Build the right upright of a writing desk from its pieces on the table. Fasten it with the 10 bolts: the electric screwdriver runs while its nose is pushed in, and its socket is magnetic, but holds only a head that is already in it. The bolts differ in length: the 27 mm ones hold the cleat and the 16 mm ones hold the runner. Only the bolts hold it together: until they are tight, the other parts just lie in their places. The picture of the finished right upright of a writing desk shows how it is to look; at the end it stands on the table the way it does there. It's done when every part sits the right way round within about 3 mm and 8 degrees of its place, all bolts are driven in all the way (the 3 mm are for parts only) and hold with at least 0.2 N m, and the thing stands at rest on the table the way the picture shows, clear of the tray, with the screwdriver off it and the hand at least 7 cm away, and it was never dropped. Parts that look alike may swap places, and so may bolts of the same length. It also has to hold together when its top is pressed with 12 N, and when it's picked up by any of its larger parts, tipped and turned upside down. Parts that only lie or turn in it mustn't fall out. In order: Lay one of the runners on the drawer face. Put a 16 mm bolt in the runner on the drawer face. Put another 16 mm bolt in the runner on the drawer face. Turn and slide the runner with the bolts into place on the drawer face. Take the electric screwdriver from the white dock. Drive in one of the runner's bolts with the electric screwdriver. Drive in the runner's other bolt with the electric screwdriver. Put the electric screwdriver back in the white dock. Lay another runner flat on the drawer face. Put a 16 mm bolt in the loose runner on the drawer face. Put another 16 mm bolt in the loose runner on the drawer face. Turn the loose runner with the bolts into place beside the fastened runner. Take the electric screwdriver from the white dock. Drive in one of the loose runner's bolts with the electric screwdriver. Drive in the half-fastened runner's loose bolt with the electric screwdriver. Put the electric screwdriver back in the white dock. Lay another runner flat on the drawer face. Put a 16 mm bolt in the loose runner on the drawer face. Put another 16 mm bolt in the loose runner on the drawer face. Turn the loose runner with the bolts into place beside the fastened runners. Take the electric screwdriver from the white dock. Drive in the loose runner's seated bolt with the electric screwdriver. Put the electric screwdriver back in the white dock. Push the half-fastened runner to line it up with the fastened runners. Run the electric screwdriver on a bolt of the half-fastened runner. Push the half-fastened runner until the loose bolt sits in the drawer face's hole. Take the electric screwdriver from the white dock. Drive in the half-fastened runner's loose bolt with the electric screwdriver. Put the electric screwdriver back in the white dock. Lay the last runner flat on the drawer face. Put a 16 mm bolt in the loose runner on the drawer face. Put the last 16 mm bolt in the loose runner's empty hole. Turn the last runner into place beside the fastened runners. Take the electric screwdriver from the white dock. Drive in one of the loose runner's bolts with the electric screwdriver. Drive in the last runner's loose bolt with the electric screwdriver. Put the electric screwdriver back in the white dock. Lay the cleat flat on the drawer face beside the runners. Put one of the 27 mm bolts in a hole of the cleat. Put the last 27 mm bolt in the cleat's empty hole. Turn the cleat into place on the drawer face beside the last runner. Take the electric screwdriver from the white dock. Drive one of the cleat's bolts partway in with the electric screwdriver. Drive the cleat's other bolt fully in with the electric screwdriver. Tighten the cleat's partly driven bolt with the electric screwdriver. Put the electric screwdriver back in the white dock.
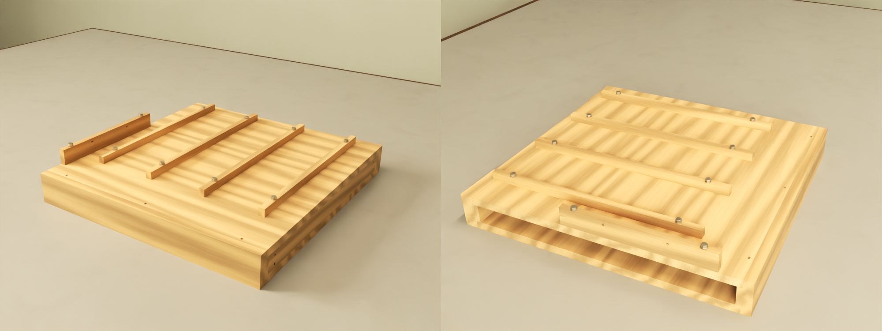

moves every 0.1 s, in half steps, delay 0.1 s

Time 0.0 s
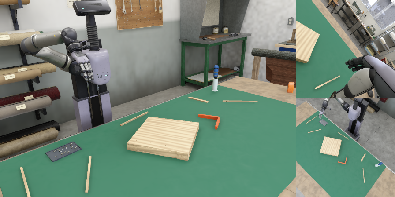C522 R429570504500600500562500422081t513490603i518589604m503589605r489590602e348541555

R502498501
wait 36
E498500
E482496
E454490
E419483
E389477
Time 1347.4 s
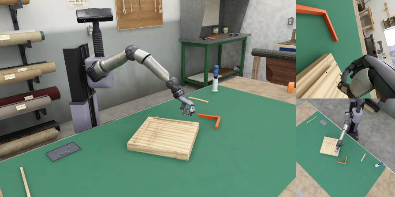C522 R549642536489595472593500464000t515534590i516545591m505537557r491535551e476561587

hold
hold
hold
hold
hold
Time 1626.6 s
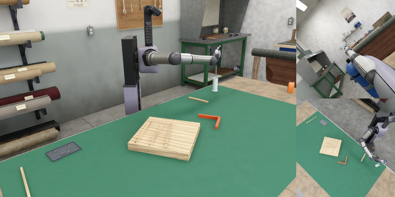C522 R624585705477492597597497523000t556580566i518549580m504544578r490548577e543581632

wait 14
E495499
E477497
E449493
E417489
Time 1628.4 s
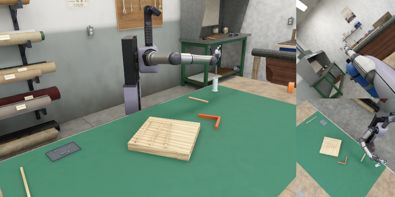C522 R624585705476492597597497523000t556580566i518549580m504544578r490548577e543581632

E388486
E364483
E349481
E342480
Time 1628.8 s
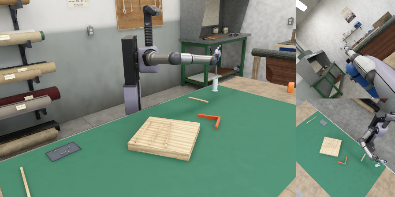C522 R624585705476492597597497523000t556580566i518549580m504544578r490548577e543581632

E346481
E359483
E381485
E410489
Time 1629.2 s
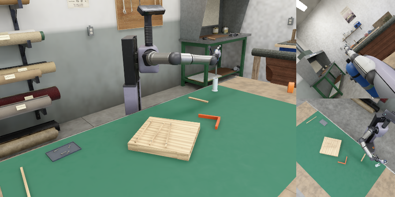C522 R624585705476492597597497523000t556580566i518549580m504544578r490548577e543581632

E444493
hold
hold
hold
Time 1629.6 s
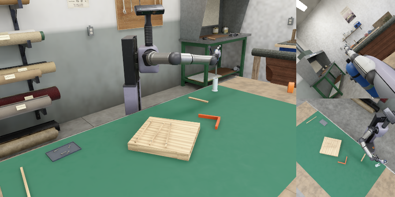C522 R624585705476492597597497523000t556580566i518549580m504544578r490548577e543581632

hold
hold
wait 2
B498498501
B492492504
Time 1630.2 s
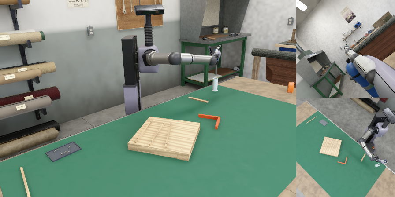C522 R624585705476492597597497523000t556580566i518549580m504544578r490548577e543581632

B484482508
B475472512
B468464515
R494496498 B463458518
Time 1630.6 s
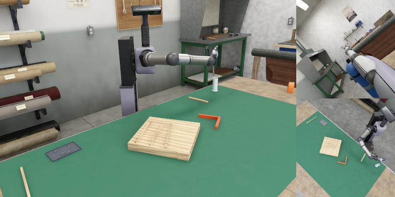C522 R616585701474492596596497526000t556580566i518549580m504544578r490548577e537581627

B460454519
B459453520
B461455519
B465459517
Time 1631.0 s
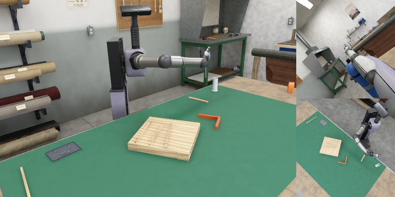C522 R597585690468492594595497532000t556580566i518549580m504544578r490548577e524581612

B470466515
Rm500499497 B476474512
B485483507
B493492503
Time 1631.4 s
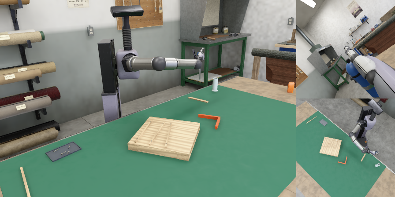C522 R585585682464492593593497535000t556580566i518549580m504544578r490548577e515581600

B494495503
B486489506
B475479511
B466471515
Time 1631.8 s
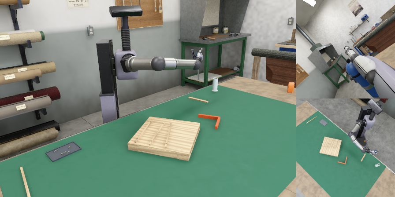C522 R582586682463492593593498537000t556580566i518549580m504544578r490548577e512581597

B459465518
B455461519
B453460520
B454461520
